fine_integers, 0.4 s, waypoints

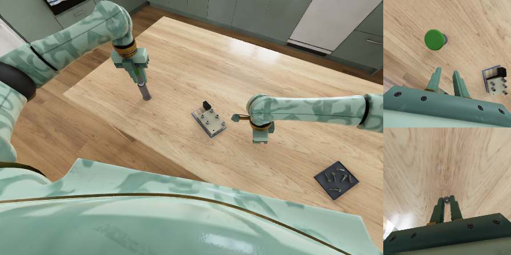R 398 -220 66, -1 -34 -94, 100 0 -1, 15. L 510 301 191, 0 0 -100, 19 -98 0, 29. Base. Camera 126 12 601, 45 9 -89, 19 -98 0
39792,-21973,6593,20332,20421,-3651,1461,50990,30082,19126,31240,3005,39,2869,0,0,0

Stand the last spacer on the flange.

40256,-17381,7231,21483,22519,-648,0,51028,30053,19166,31271,3022,77,2869,2,6,0
